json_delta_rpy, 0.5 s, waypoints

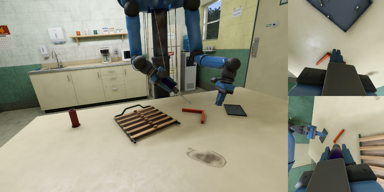R 496 -2 194, 17 75 -63, 50 -62 -60, 40. L 481 269 72, 2 -23 -97, 99 12 -1, 2. Base. Camera 1224 -130 412, -94 -4 -33, -2 100 -8

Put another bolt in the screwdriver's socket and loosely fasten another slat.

{"right": {"position": {"x": -0.2, "y": 0.0, "z": 0.8}, "rotation": {"roll": 0.1, "pitch": 0.0, "yaw": 0.0}, "grip": 0.32}, "left": {"position": {"x": 8.1, "y": -111.1, "z": -6.4}, "rotation": {"roll": -16.2, "pitch": -2.2, "yaw": -5.1}, "grip": 0.00}}
